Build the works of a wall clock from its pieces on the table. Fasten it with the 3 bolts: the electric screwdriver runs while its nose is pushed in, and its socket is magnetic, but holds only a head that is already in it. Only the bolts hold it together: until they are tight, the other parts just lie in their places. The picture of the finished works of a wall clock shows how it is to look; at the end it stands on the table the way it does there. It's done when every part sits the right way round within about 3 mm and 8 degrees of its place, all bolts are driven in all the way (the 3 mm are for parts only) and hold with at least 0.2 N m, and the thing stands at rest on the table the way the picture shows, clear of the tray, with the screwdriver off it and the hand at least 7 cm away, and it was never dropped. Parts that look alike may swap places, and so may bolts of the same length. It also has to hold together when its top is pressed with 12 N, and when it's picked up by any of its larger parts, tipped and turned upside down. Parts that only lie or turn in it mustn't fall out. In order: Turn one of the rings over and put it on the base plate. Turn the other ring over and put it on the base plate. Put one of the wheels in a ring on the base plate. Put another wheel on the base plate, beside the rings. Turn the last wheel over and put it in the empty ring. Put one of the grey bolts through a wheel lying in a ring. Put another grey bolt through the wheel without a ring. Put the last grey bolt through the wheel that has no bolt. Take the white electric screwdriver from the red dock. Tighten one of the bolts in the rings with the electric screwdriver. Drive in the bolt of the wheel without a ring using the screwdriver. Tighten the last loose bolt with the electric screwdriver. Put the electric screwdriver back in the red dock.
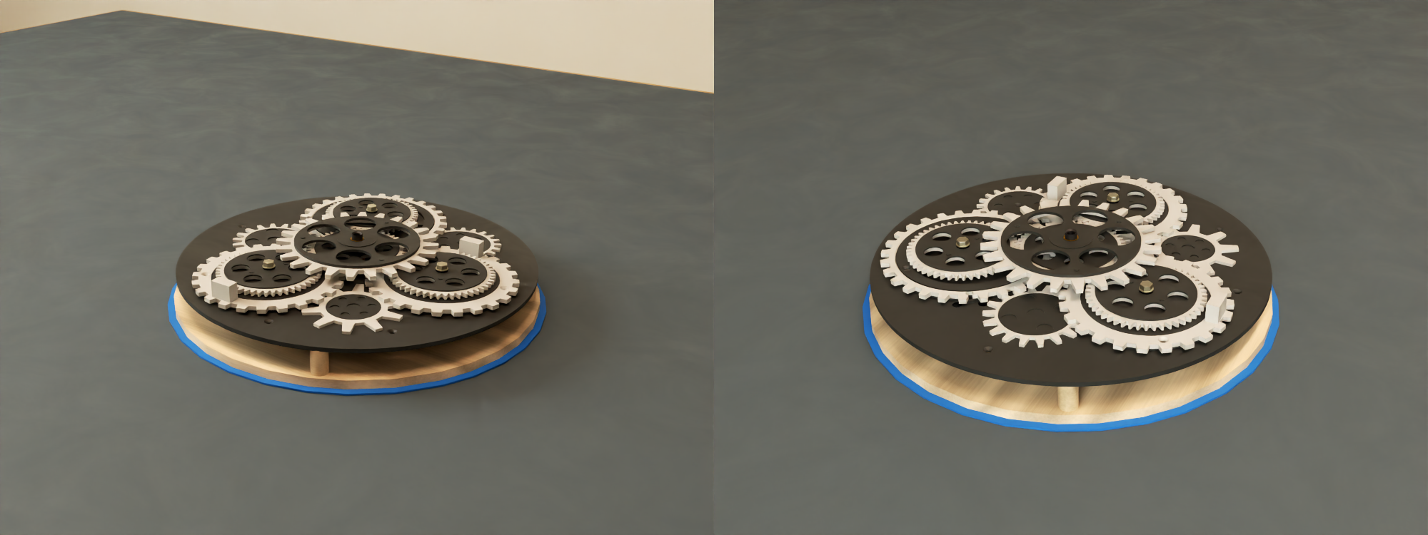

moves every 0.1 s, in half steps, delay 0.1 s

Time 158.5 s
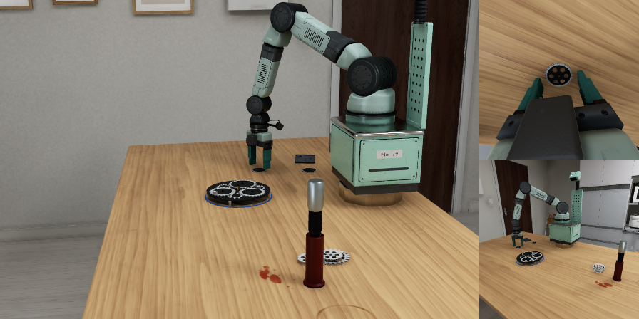C515 R517646758500600500437500577069e543511742

R500510500
R500510500
R499510498
R499508498
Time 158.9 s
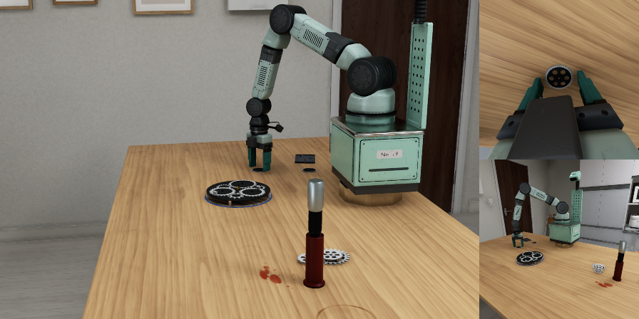C515 R517648758500600500437500577069e542513742

hold
R500504500
hold
R499504498
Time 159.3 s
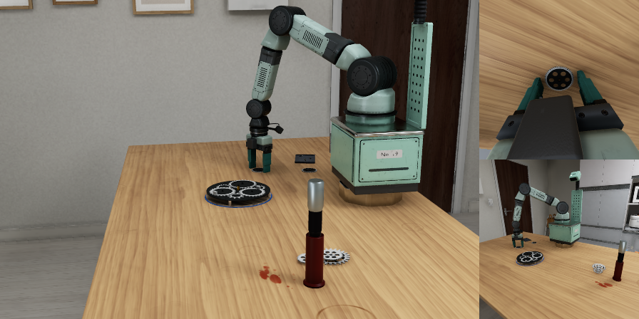C515 R517649758500600500437500577069e541514742

hold
R500500500
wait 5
R500500500500500500460
R500500500500500500460
R500500500500500500460
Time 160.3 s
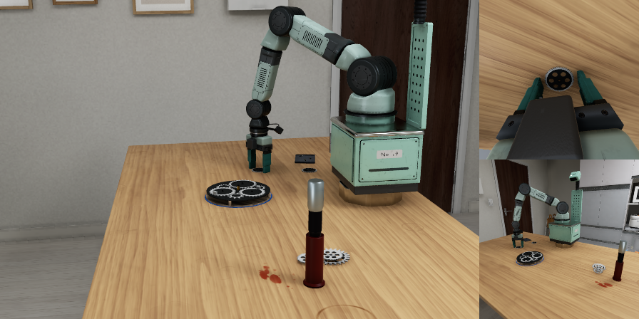C515 R517649758500600500437500577069e541514742

hold
R500500500500500500460
R500500500500500500490
R500500500500500500490
R500500500500500500490
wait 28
R500496500
R499488498
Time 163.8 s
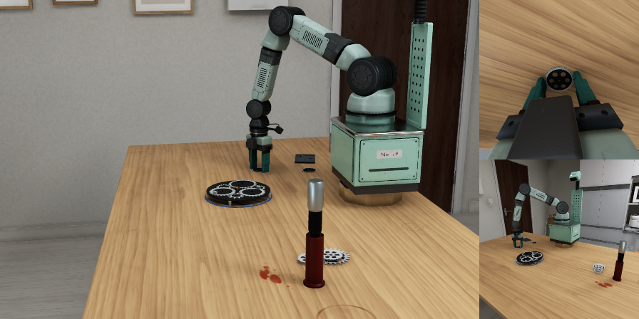C515 R517649758500600500437500577057e541514742

R498474491500498500500
R499460480500494500500
R496454461500488500500
R490454440500482500500
